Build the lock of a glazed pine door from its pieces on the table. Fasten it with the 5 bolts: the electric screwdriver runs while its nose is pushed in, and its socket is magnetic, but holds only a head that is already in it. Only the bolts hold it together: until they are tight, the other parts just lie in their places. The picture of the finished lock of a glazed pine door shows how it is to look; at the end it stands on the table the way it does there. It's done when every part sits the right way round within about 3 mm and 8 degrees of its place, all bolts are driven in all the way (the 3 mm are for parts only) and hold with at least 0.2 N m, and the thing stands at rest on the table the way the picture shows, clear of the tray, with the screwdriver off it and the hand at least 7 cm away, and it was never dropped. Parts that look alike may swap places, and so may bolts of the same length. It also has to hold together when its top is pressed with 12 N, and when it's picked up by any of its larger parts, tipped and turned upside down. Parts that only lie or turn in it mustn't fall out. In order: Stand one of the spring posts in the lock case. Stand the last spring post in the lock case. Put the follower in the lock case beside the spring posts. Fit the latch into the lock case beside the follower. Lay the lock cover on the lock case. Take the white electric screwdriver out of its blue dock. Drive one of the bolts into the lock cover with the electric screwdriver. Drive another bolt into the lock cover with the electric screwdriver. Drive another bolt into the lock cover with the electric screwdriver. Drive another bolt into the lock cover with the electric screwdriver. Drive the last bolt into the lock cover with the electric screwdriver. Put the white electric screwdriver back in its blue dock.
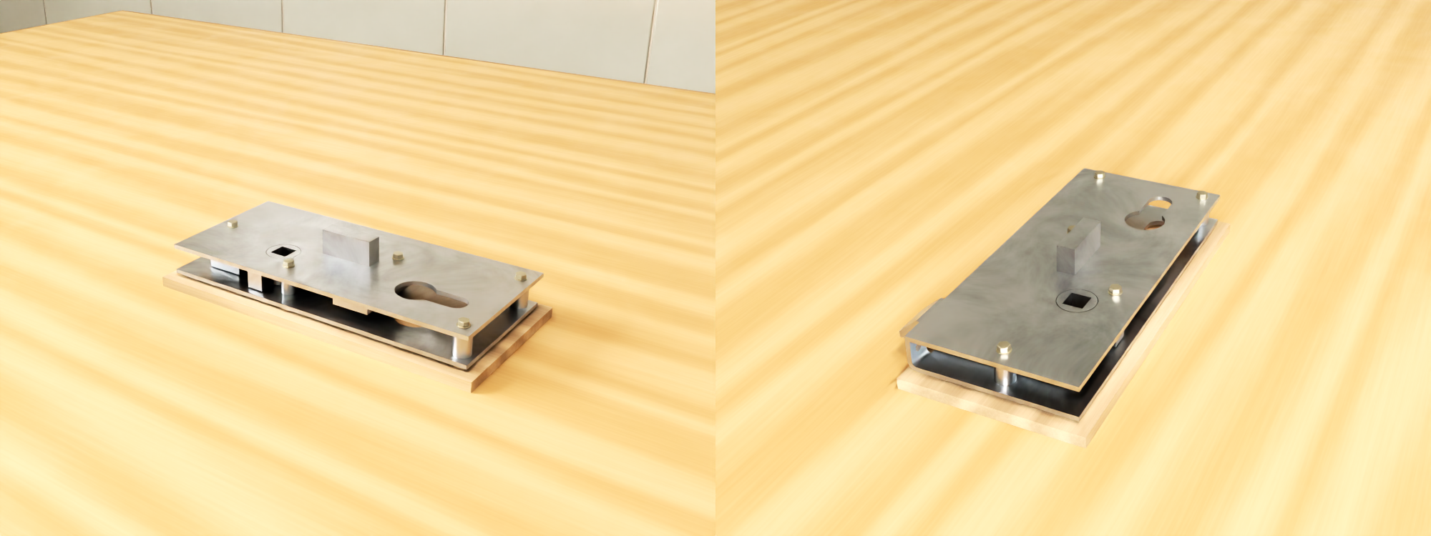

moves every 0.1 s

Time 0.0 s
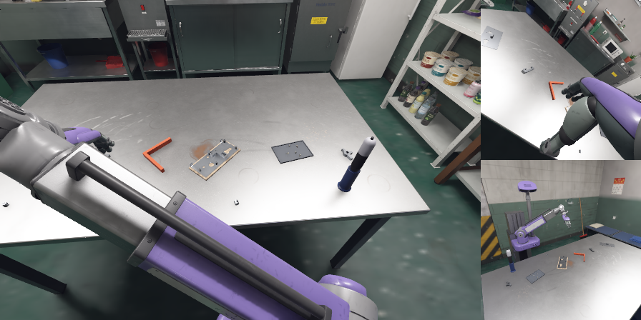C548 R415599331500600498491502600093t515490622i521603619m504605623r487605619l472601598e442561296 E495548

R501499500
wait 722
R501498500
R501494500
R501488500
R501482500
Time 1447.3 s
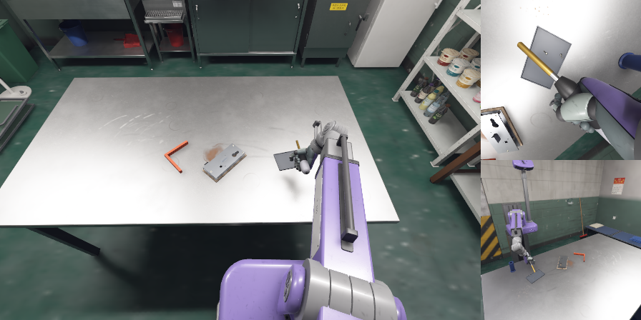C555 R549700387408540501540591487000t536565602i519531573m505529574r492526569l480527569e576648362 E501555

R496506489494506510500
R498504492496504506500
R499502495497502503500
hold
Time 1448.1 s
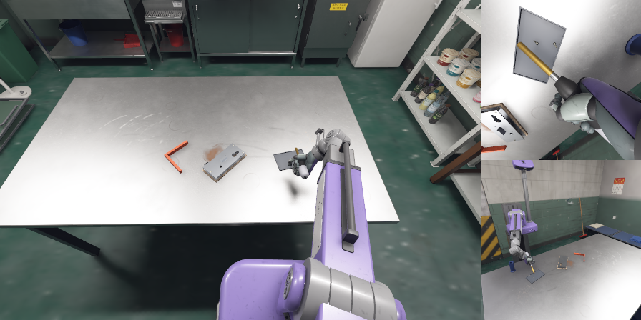C555 R548702384405530504529593479000t536565602i519531573m505529574r491526569l480527569e579653361 E501555

hold
hold
Ri501499491
Rr500503483l503500484
hold
hold
hold
hold
hold
hold
Rr501502483
hold
hold
hold
hold
hold
Rr500502483
Rl503500483
hold
hold
hold
hold
hold
hold
Rr499502483
hold
hold
hold
hold
hold
hold
Rr500503483
hold
hold
hold
hold
hold
hold
Rt498506497
Rr500503483
hold
Rt498505497
hold
hold
hold
hold
hold
hold
Rl503500484
hold
hold
hold
hold
hold
hold
hold
Rt498504497
hold
hold
Rt498504498
Rr501503483
hold
hold
hold
hold
Rr500502483
hold
hold
hold
Rr500502483
hold
hold
Rr499502483
hold
hold
hold
hold
hold
hold
Rr500503483
hold
hold
hold
hold
hold
hold
hold
Rr500503483
hold
hold
hold
hold
hold
hold
hold
hold
hold
Ri502498490
hold
hold
hold
hold
Ri501499490
hold
hold
hold
Ri500499490
Rl502500484
hold
hold
hold
Rl503500484
hold
hold
hold
Rr501502483
hold
hold
Ri501499491
hold
Rt497505498r500502483
hold
hold
hold
hold
hold
hold
hold
Rt498505497r499502483
hold
hold
hold
hold
Rl504500483
hold
Rr500503483
hold
Rl503500484
Rt498505496
hold
hold
hold
Rt498504498
Rr501503483l502500484
hold
hold
Rl503500484
Rt498504498
Rr500502483
hold
hold
Ri502498490
hold
Rt498504498
Rr499502483
Rt498504498
Ri501499490
hold
hold
hold
hold
Rr500503483
Ri500499490
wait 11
Rr501503483
hold
Ri501499491
Rl503500483
Rr500502483
hold
hold
hold
hold
hold
hold
Rr499502483
hold
hold
hold
hold
hold
hold
hold
Rr500503483
hold
hold
hold
Rl503500484
hold
hold
hold
hold
Rr501503483
hold
hold
hold
hold
Rr500502483
hold
hold
hold
hold
Rr499502483
hold
hold
hold
Ri502499490
hold
hold
Rr500503483
hold
Ri501499490
hold
hold
hold
hold
hold
Ri500499490
hold
hold
hold
Rr500503483
hold
hold
hold
hold
Rl502500484
hold
Ri501499491
hold
Rl503500484
hold
hold
hold
R501500499
R501503499
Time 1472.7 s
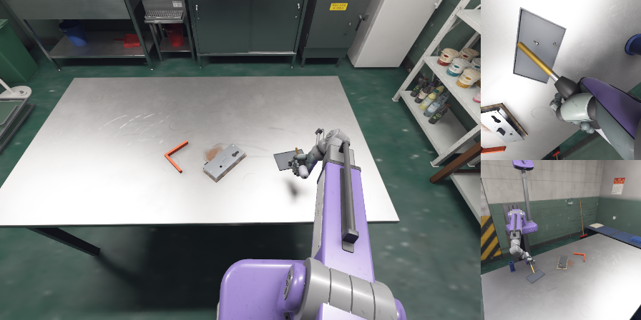C555 R548702384405531504529593479000t536565601i519531574m505529574r492526569l480527569e578652360 E501555

R501507497
R500512494
R501516490
R503520489
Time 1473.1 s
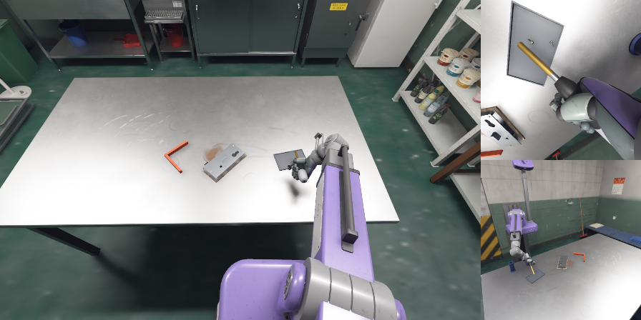C555 R548707382405530504529593479000t536565601i519531574m505529574r492526569l480527569e579656359 E501555

R504520490
R504518492
R502514495500500498500
R501510497
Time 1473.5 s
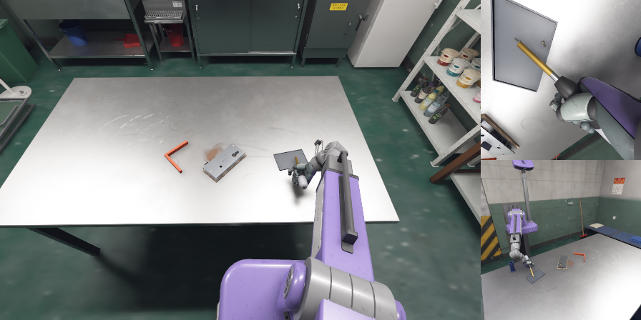C555 R549714380405531504529593480000t536565601i519531574m505529574r492526569l480527569e580662356 E501555

R500507498
R500505499
R501503499
R501501500
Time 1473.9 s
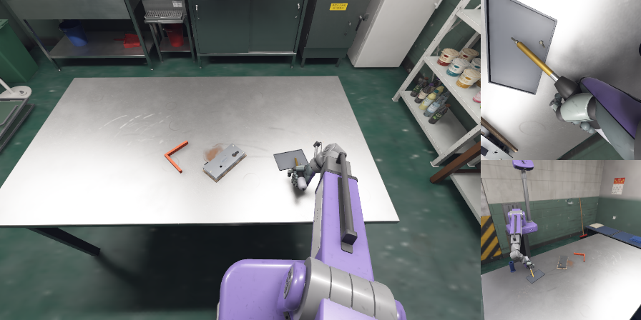C555 R549716379405531504530593480000t536565602i519531574m505529574r492526569l480527569e579664356 E501555

Rl503500483
hold
hold
Rr501502483
hold
hold
hold
hold
Rr500502483
hold
hold
hold
hold
hold
hold
hold
Rr499502483
hold
hold
hold
hold
hold
Rt498505498
Ri502499491r500503483
hold
Rt498505497
Rl503500484
hold
Ri501499491
hold
hold
Rr500502483
Rt498506496
Ri500499491
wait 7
Rt497505497r501503483
hold
hold
hold
Rt498505498
Rr500502483
hold
hold
Ri501499491
hold
hold
Rr500502483
Rt498506496
hold
hold
hold
Rr499502483
hold
hold
R500498501
hold
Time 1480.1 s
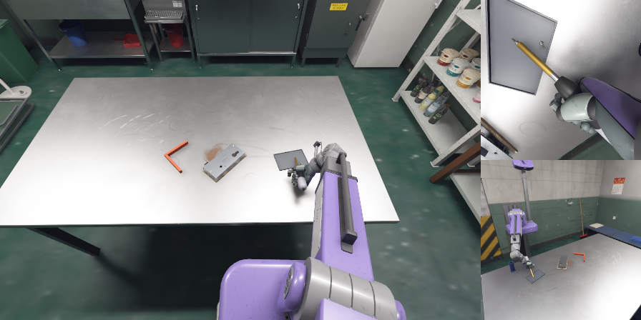C555 R549716380405532505530593480000t536565602i519531574m505529574r491526569l480527569e579664356 E501555

R500498502
R501499503r500503483
R501500504t498505497i502499491l502500484
R501500505
